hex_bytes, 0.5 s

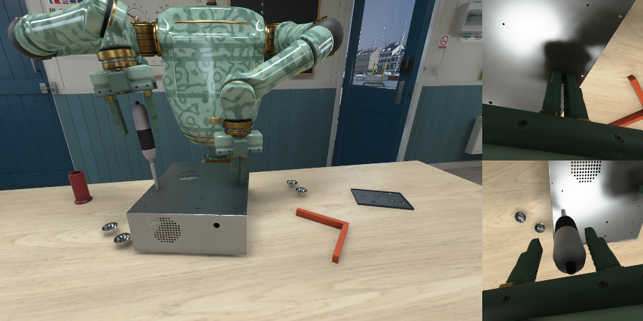R -226 103 492, 12 99 2, 98 -12 14, 58. L -9 247 525, 0 100 0, 99 0 15, 6. Base. Camera 364, 0 35 94, 100 1 0

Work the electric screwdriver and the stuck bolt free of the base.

8008008008008008007A0800800800800800800F87800800800
